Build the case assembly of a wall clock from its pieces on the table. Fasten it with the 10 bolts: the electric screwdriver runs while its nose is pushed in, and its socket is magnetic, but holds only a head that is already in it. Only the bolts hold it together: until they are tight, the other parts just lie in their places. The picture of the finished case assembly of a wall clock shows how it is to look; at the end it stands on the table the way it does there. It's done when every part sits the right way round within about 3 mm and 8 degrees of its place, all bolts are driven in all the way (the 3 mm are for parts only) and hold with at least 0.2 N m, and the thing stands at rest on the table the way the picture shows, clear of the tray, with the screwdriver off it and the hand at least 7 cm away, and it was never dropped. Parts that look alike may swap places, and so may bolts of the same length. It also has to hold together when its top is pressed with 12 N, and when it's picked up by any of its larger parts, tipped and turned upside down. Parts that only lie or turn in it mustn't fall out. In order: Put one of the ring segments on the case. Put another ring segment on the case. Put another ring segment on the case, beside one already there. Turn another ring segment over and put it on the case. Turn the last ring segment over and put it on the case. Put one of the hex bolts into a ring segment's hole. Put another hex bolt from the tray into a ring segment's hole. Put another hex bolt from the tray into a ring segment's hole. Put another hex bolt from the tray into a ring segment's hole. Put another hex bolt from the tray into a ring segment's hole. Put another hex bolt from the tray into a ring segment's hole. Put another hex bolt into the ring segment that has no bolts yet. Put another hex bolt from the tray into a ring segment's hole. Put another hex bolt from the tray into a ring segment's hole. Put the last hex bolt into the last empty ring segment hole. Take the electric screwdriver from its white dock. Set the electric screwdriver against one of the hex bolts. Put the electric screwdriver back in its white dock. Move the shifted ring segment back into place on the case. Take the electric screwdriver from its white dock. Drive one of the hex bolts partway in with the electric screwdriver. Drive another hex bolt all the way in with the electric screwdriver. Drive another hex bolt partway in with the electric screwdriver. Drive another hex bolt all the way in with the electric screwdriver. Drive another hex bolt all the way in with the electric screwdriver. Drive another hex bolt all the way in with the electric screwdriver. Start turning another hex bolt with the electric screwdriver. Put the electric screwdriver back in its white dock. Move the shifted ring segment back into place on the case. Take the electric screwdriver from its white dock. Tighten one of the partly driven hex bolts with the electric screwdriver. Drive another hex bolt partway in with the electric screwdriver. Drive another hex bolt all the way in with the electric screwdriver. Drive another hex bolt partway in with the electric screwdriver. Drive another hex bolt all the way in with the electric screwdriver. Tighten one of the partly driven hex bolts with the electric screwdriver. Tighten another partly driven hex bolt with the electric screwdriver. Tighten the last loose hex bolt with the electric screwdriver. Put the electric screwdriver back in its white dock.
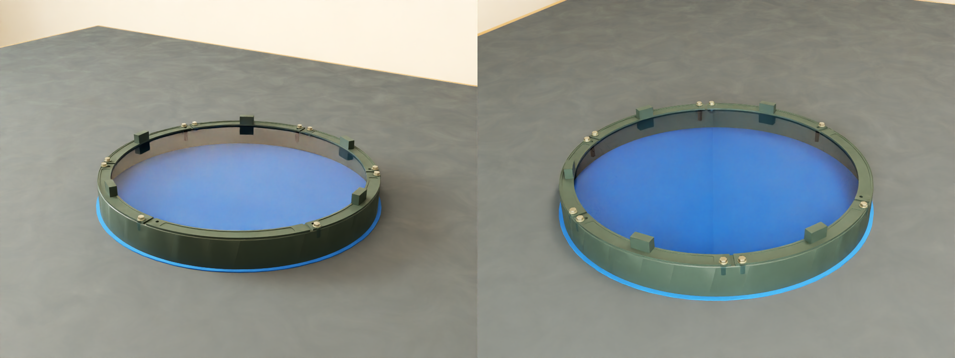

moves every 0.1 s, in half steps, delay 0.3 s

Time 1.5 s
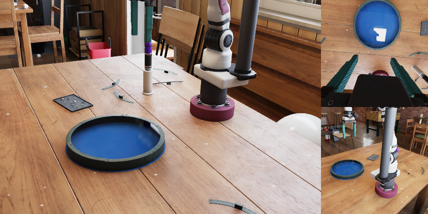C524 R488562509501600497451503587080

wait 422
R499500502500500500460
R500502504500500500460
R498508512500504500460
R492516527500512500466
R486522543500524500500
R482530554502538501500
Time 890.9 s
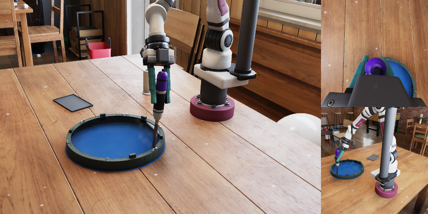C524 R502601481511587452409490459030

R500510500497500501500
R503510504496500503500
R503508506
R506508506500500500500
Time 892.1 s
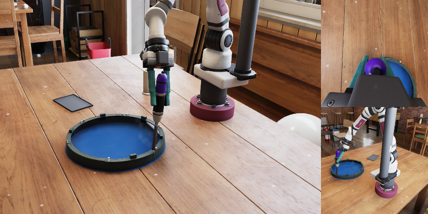C524 R502603481512587452409489459030

R495508493508500493500
R497508496506502497500
R499506497
R500506500503500499500
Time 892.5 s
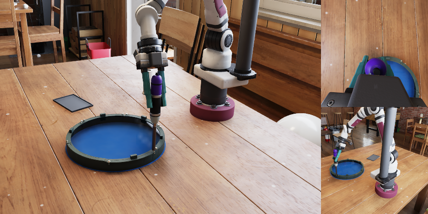C524 R500603478518590460409500458030

hold
hold
hold
hold
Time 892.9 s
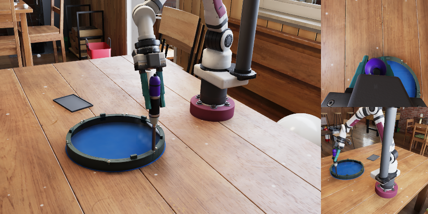C524 R499603477519590462409502459030

hold
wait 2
R500502500
R499498502
hold
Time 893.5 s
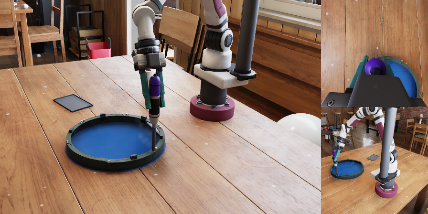C524 R499603477520590461409502459030

hold
hold
hold
hold
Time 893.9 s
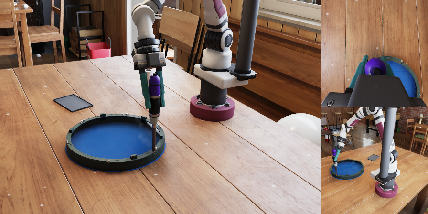C524 R499603477520590461409502459030

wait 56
R500500500
hold
hold
hold
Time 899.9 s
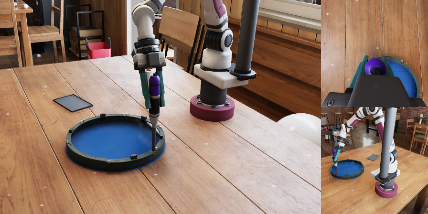C524 R499603477520590461409502459030

hold
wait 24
R501496503
R502492501
R500486500
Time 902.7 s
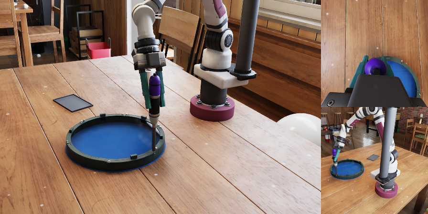C524 R499603477520590462409502459030

R500482500
R500482500
R500486500
R500492500
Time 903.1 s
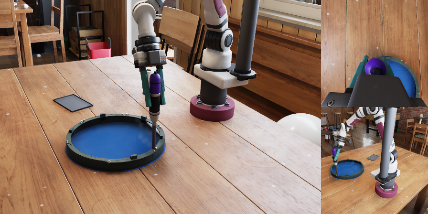C524 R499601477519591463409502459030

hold
R500498500
hold
hold
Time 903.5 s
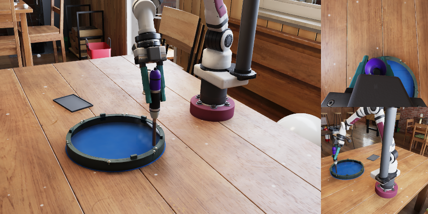C524 R499599477519591462409502459030

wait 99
R500494500
R499488502
R493480508
R486472517500502500500
R472474539500508500500
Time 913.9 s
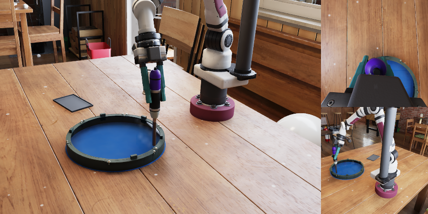C524 R499598477519591462409502459030

R455482562500516500500
R447488578500522500500
R445490584502526501500
R442490587504526500500
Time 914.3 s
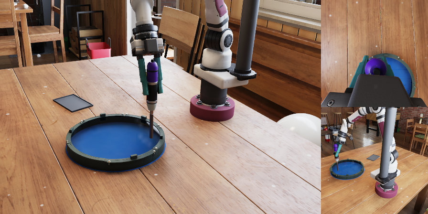C524 R496594482518590462408502461030

R439490588504528500500
R439490588502528501500
R441488589502526501500
R445488593504526500500
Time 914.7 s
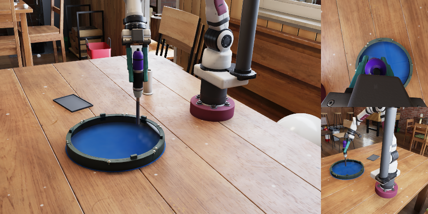C524 R485591499512590459403502478030

R452490597504526500500
R458490598502526501500
R464488601502526501500
R473486604502526501500
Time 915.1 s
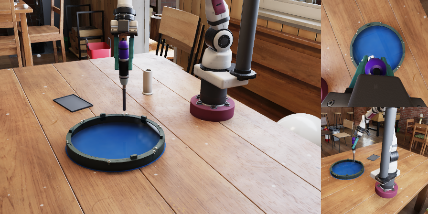C524 R472589518504591458400503497030

R484486605503526499500
R490488606504526500500
R498488606503526499500
R505488605503526499500
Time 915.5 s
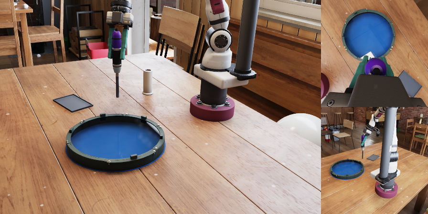C524 R465586540495591458401502516030

R509488605503528499500
R517488603503528499500
R528486599503528499500
R539486596503528499500
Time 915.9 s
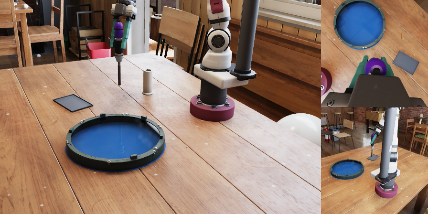C524 R465584562488591460406502535030

R546486591501530498500
R553488588502530496500
R556490585502532496500
R555494584501530498500
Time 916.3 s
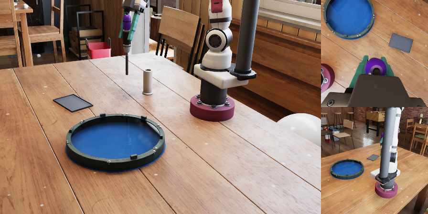C524 R471581583479591464416502554030

R548498583501528498500
R537516566504520497500
R527536542503514499500
R514562524501508498500
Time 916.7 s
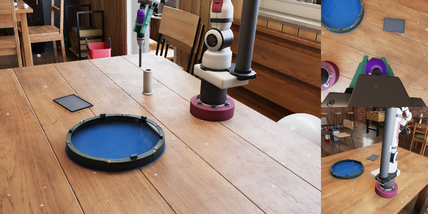C524 R482578601472591469430503571030

R503584511501504498500
R501592503
R501582498
R502558501
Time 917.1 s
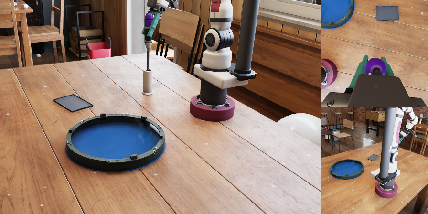C524 R488586611469591473438503579030

R502536501
R500522500500502500500
R500512500
R500506500
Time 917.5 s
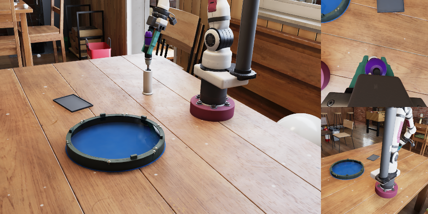C524 R488603611469591473439503579030

hold
hold
hold
hold
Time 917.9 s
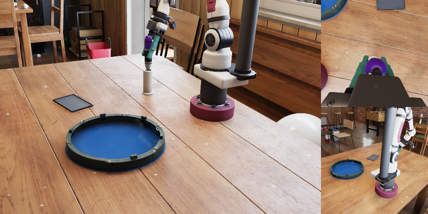C524 R488607611469591473439503579030

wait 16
R502502501
R501504503
R499508502
R500510500
R502510501
R502510501
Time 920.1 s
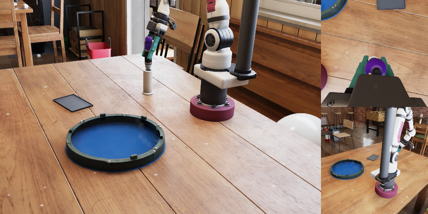C524 R488608611469591473439503579030

R500510500
R500506500
R500504500
hold
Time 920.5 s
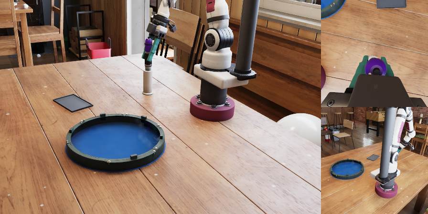C524 R488610612469591473439503579030

hold
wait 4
R502504501503500499526
hold
hold
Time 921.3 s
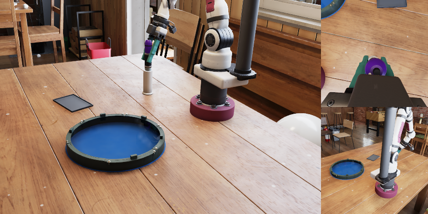C524 R488611611469591473439503579030

R500502500500500500500
hold
hold
hold
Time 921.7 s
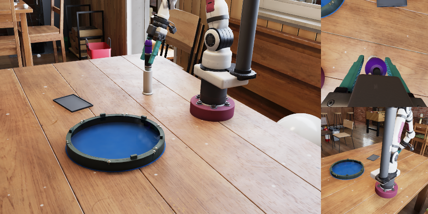C524 R488611611469591474439502580056

R504500502
R509500505
R518500512
R532498522
R549490536
R559482543
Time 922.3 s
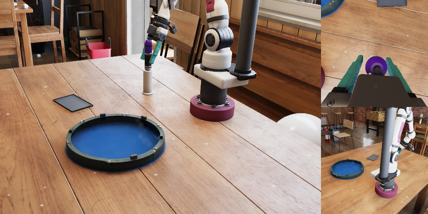C524 R489611612469591473439502580056

R553474537
R539472528
R525478520
R518484512
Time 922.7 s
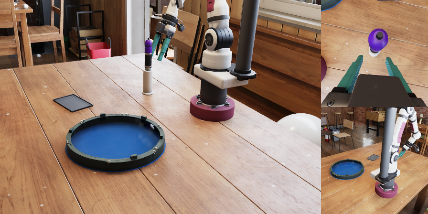C524 R498609619468591473439502580056

R511492506
R504496502
R502500501
hold
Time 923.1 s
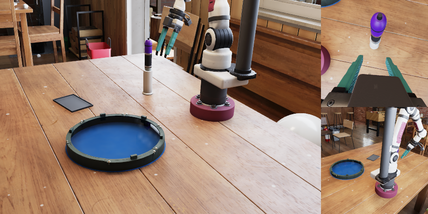C524 R505604623468591473439502580056

R500500500
hold
hold
hold
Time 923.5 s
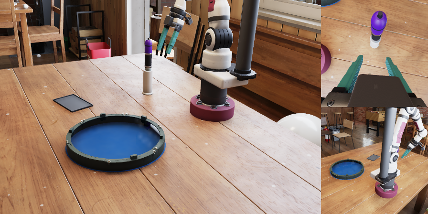C524 R505604623469591473439502580056

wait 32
R500498500500500500474
R500494500
R502484501
R501466503498500499500
R496444500497502496500
R485422494497504496500
R473414488496504495500
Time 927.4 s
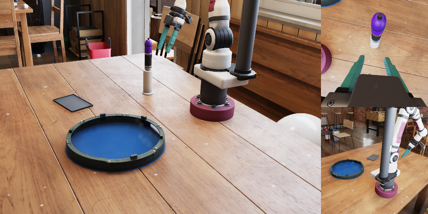C524 R506601623469591473440503580035

R453432477494502494500
R437454461494500494500
R429468441494496494500
R432476424492492493500
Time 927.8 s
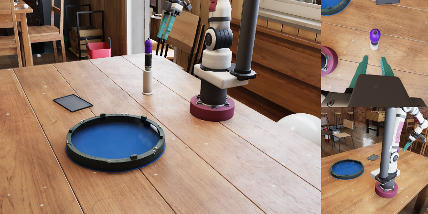C524 R503587623471592473442505581030

R443484412493488492500
R452492404494486490500
R463498400493482487500
R471504398493480487500
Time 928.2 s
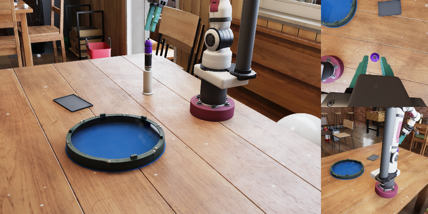C524 R487579609478593469439512579030

R479510396496482486500
R484512396498488483500
R488514396501498482500
R491518395502504483500
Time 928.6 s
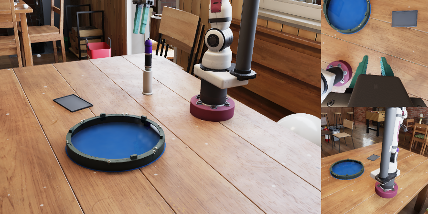C524 R480579588492593465431521570030

R495520395503510481500
R500520395505514482500
R504520395509518484500
R507522399510522485500
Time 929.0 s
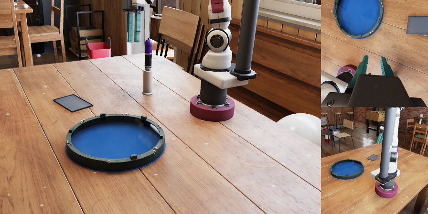C524 R478582569504594467433527569030

R509522400510526485500
R509522403512530486500
R508524405513534489500
R507526406514538491500
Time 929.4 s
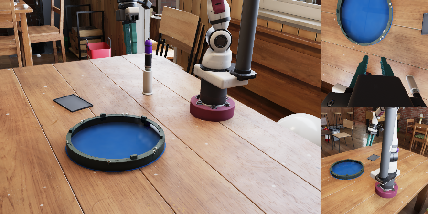C524 R478586547512596473446529579030

R510526405514540491500
R512526406513542493500
R511528408513544498500
R507526411512544499500
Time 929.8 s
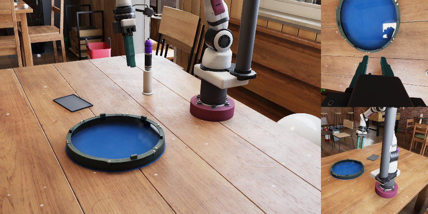C524 R480591527515597481470522593030

R509524412512546499500
R511524413511548501500
R512524415510548503500
R512526415507550504500
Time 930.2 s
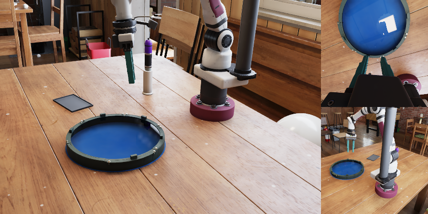C524 R481596507512599489500511599030

R512530415506550506500
R511534417506550506500
R509540425504552505500
R507548436502554505500
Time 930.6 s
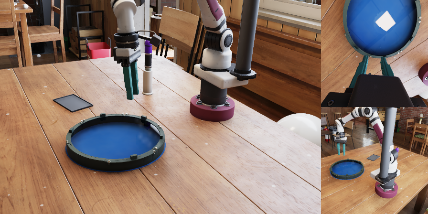C524 R483602487507600494539502592030

R507560449501554507500
R504568463501552507500
R502572479502544505500
R501568489500534504500
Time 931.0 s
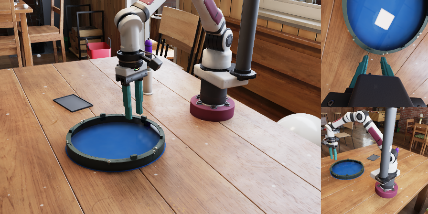C524 R485610473502600497567500574030

R499552497498520504500
R500532500498510504500
R497518501
R497512501
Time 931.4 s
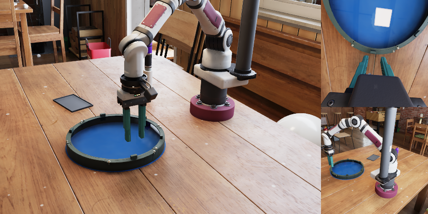C524 R485625468497600499587503549030

hold
R500502500
hold
hold
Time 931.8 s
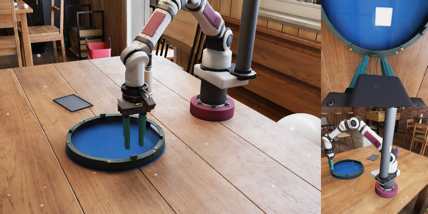C524 R484630468496600499589504545030

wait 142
R500502500
R500504500
R500510500
R501524498
R500534496500498500500
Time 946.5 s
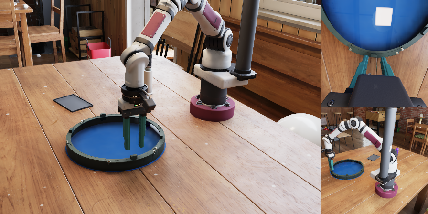C524 R484630468496600499589504545030

R499530497
R500522500
R500514500
R500508500
